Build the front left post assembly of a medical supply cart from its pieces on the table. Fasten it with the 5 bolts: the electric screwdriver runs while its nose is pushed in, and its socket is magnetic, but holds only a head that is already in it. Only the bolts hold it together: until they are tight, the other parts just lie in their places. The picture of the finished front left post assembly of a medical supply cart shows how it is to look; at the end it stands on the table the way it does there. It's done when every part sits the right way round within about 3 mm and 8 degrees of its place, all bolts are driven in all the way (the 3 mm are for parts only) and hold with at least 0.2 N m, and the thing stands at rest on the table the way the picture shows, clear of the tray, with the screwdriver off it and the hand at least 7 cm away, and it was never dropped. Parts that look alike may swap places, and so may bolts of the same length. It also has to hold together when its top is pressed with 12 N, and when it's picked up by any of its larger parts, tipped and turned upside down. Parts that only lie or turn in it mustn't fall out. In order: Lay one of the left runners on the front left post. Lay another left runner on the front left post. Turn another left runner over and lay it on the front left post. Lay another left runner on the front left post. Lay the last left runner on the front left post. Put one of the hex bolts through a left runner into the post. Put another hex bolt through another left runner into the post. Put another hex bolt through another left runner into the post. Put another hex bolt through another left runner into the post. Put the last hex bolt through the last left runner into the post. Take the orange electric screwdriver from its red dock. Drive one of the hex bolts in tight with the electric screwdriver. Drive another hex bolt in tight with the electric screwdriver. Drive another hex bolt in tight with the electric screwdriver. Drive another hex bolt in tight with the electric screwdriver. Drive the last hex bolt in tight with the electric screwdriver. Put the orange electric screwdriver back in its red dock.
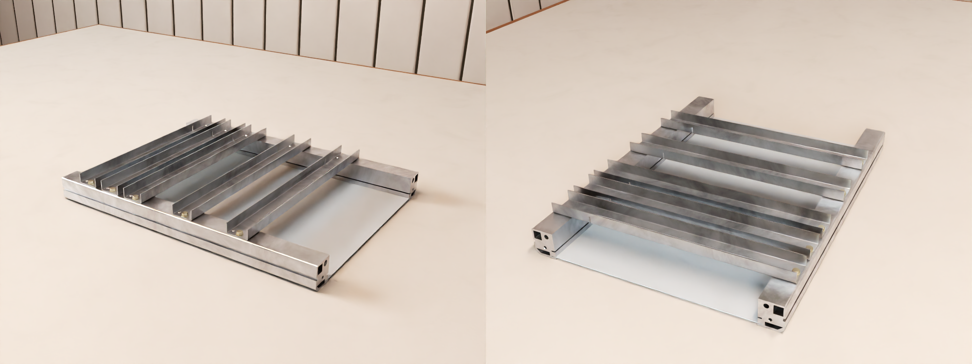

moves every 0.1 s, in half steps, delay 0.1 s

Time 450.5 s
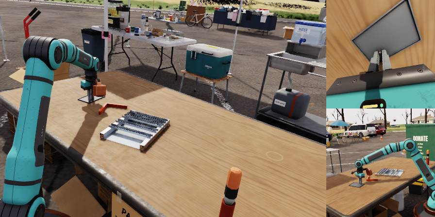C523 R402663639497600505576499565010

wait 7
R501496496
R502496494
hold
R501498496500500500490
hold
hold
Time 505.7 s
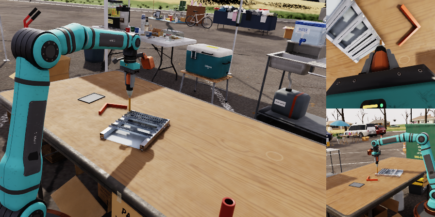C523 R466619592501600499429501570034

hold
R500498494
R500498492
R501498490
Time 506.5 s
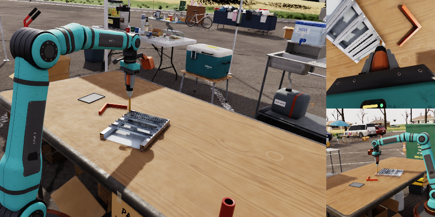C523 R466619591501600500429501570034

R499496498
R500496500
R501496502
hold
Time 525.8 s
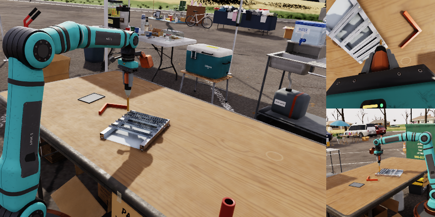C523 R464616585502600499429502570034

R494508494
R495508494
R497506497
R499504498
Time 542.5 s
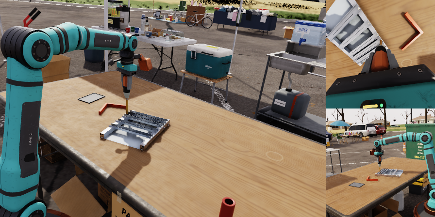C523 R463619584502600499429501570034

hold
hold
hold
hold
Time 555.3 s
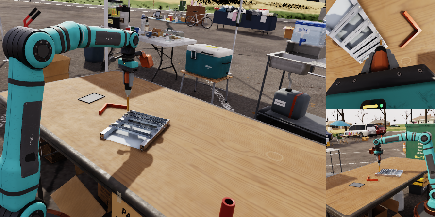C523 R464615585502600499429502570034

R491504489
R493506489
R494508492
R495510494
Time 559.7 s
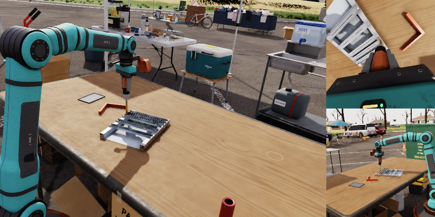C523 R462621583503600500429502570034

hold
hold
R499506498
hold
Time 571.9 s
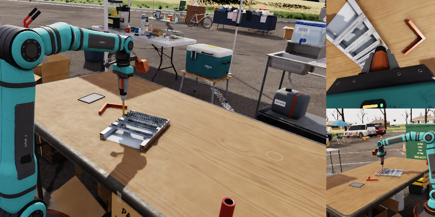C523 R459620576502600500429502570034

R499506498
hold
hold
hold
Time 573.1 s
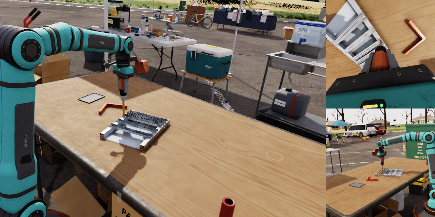C523 R459621576502600500429502570034

R499506498
hold
hold
hold
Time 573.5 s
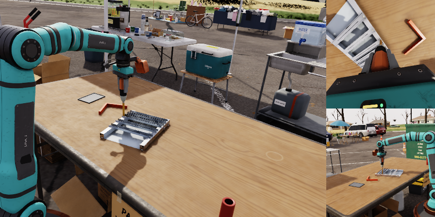C523 R459621576503600500429502570034

hold
hold
hold
R499506498
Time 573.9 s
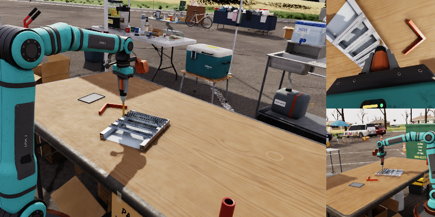C523 R459621576503600500429502570034

hold
R499506498499502502500
R499504498
hold
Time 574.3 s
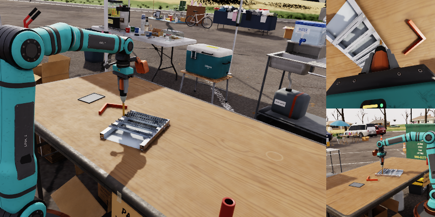C523 R459621576503600500429502570034

hold
hold
hold
hold
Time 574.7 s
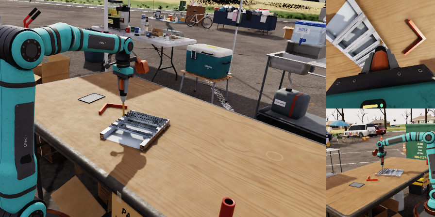C523 R459621576502600500429502570034

hold
hold
hold
hold
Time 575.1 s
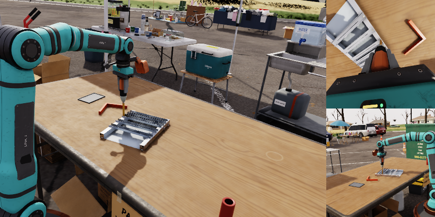C523 R459621576502600500429502570034

hold
hold
hold
hold
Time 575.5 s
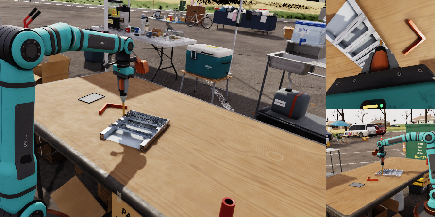C523 R459621576502600500429502570034

hold
hold
hold
hold
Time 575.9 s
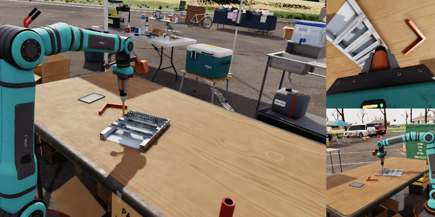C523 R459621576502600500429502570034

hold
hold
hold
hold
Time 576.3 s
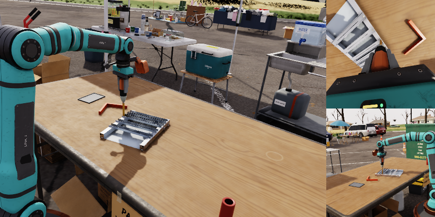C523 R459621576502600500429502570034

hold
hold
hold
hold
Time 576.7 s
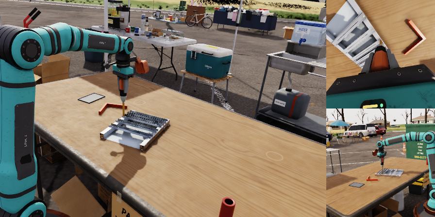C523 R459621576502600500429502570034

hold
hold
hold
hold
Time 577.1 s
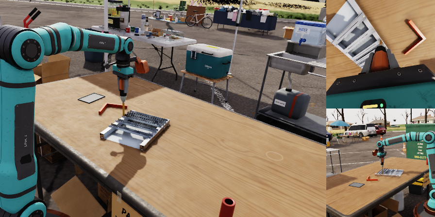C523 R459621576502600500429502570034

hold
hold
hold
hold
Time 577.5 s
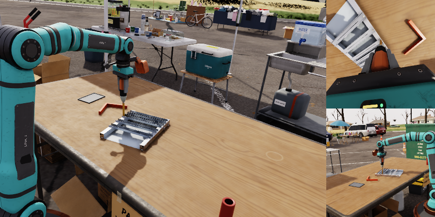C523 R459621576502600500429502570034

hold
hold
hold
hold
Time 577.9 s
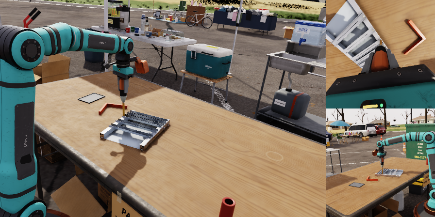C523 R459621576502600500429502570034

hold
hold
hold
hold
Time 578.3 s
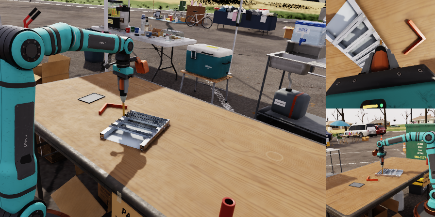C523 R459621576502600500429502570034

R499494498
R499482498
R499466498
R497454495
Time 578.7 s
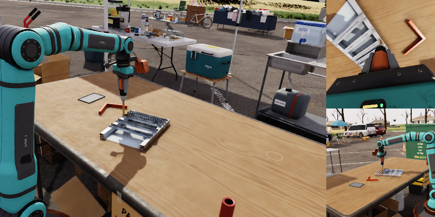C523 R459620576502600500429502570034

R490452476
R484464456
R480482442
R479492439
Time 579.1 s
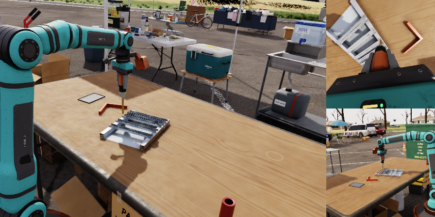C523 R459615575502600499429502570034

R482498449
R485500460
R489498474
hold
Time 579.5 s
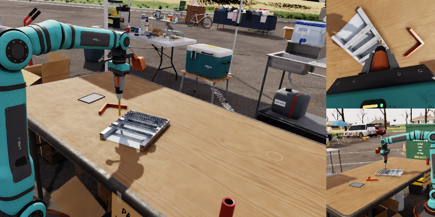C523 R455614565502600500429502570034

hold
R499496496
hold
hold
hold
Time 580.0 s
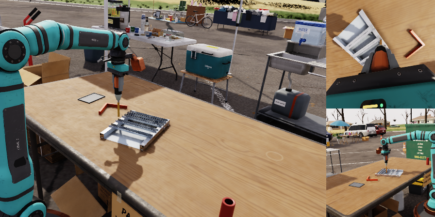C523 R455615564502600499429502570034

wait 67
R499498498
R498500493
R497504491
R497506489
R497508491
R498510493
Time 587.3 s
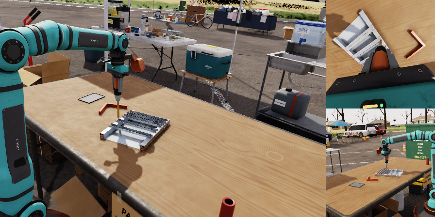C523 R454616563502600499429502570034

R497510495
R499510496
R499508498
R499506498
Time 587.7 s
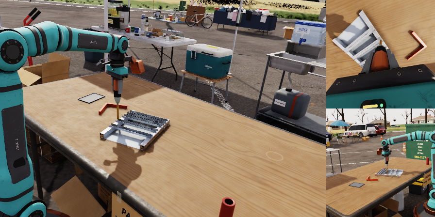C523 R454618562502600499429502570034

R499506498
R499504498
R499496498
hold
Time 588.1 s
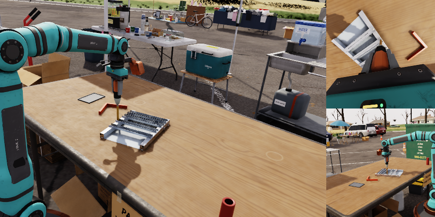C523 R454619562502600499429502570034

hold
hold
hold
hold
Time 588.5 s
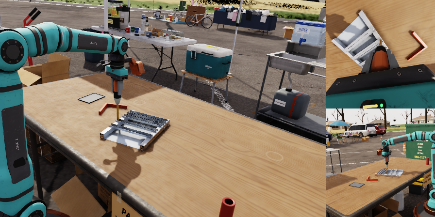C523 R454619562502600499429502570034

hold
hold
hold
hold
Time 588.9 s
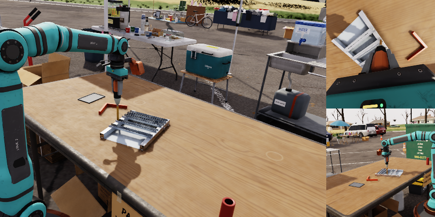C523 R454619562502600499429502570034

R499496498
hold
R497498497
R495498496
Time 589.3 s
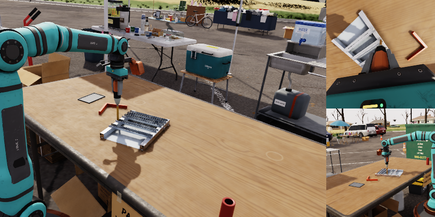C523 R454619562502600499429502570034

R493498496
R491496495
hold
R495498494
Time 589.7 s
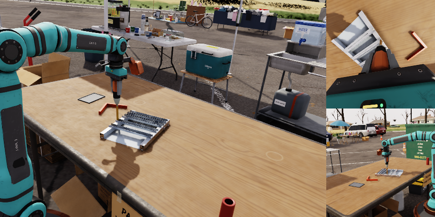C523 R453619562502600500429501570034

R501498498
R502498499
hold
R504498499
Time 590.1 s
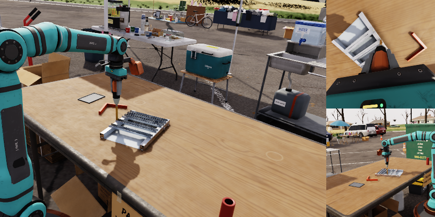C523 R453619562501600499429502570034

hold
hold
hold
hold
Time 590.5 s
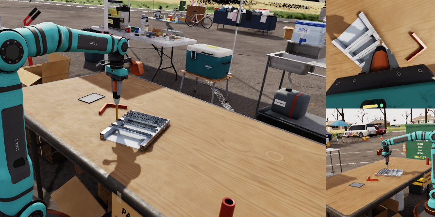C523 R453619562501600499429501570034

hold
hold
hold
hold
hold
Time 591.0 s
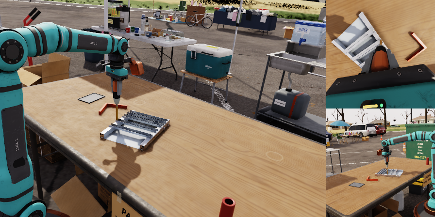C523 R453619562501600499429501570034

R501500498
R499500498
hold
R501498498
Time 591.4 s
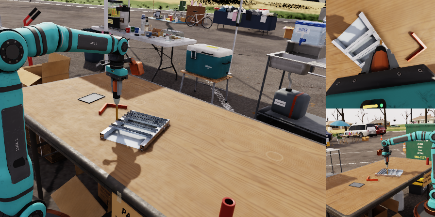C523 R453619562501600499429501570034

R504498499
R506498500
R506500500
R506500500
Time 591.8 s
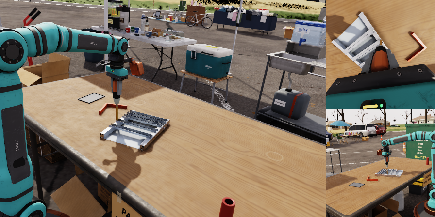C523 R453619562500600499429501570034

R504498499
R501496498
R497496497
R493496496
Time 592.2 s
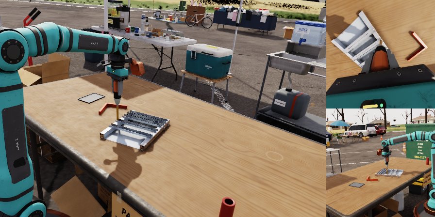C523 R454619562501600499429501570034

hold
hold
hold
hold
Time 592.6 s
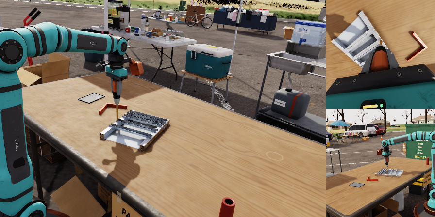C523 R453619562502600499429502570034

hold
hold
hold
hold
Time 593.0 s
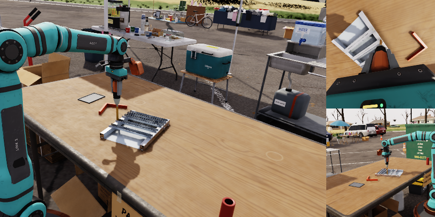C523 R453619562502600499429502570034

hold
R499498498
R499502498
R499506498
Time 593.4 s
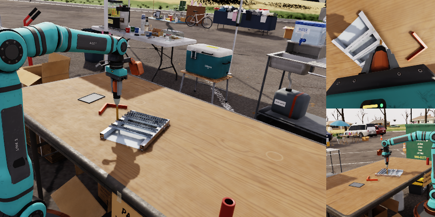C523 R453619562502600499429502570034

R499510498
hold
hold
hold
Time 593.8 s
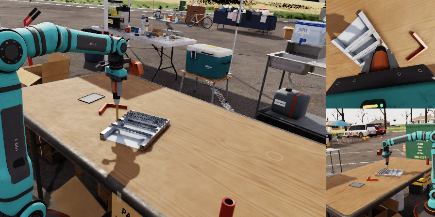C523 R453620562502600500429502570034

hold
R499506498
hold
R497506497
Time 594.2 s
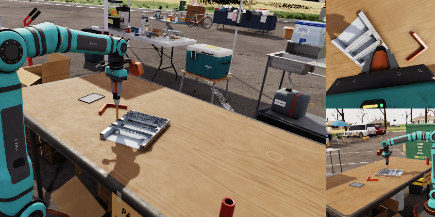C523 R453620562502600499429502570034

hold
R499506498
R499506498
hold
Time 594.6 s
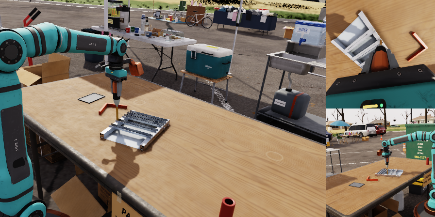C523 R453621561502600500429502570034

hold
hold
R499506498
hold
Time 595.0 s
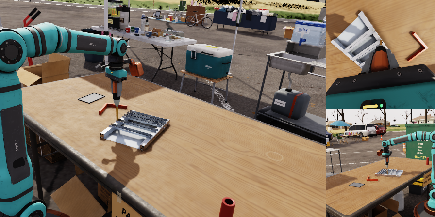C523 R453621561502600500429502570034

hold
hold
R499506498
hold
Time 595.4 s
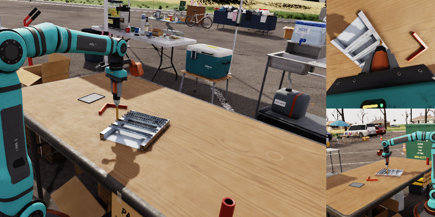C523 R453621561502600500429502570034

hold
hold
hold
R499506498
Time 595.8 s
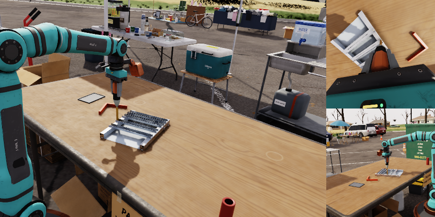C523 R453621561502600500429502570034

hold
hold
hold
hold
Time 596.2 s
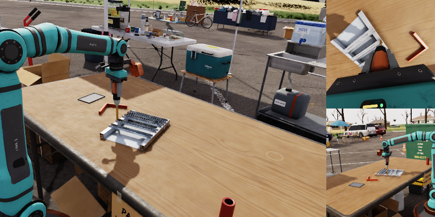C523 R453621561502600500429502570034

hold
hold
hold
hold
hold
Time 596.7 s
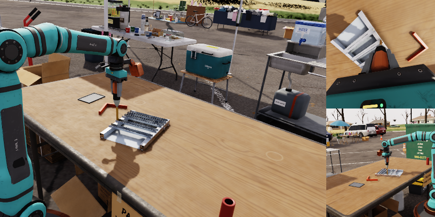C523 R453621561502600500429502570034

R497500497
R496488499
R497472497
R497458495
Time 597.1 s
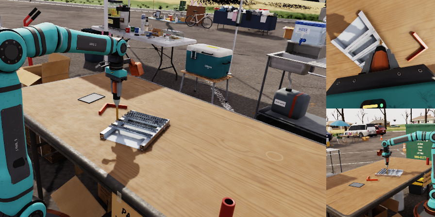C523 R453620562502600500429502570034

R493454483
R486464462
R478484447
R477494439
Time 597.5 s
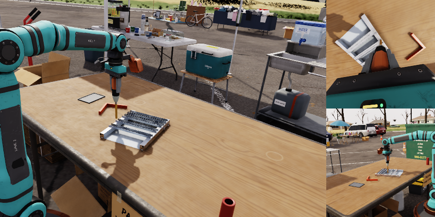C523 R452615559502600499429502570034

R481498446
R486498456
R492498470
hold
